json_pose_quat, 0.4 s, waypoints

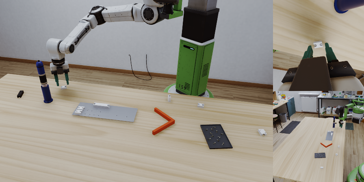R 782 -277 38, 0 -1 -100, 92 -40 0, 44. Base. Camera 1232 904 721, -55 -64 -53, -76 65 0
{"arm": {"position": [0.782, -0.277, 0.038], "rotation": [0.003, 0.835, 0.550, -0.002], "gripper": 0.044}, "base": [0.000, 0.000, 0.000]}

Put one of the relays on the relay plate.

{"arm": {"position": [0.781, -0.275, 0.014], "rotation": [0.002, 0.833, 0.553, -0.002]}}
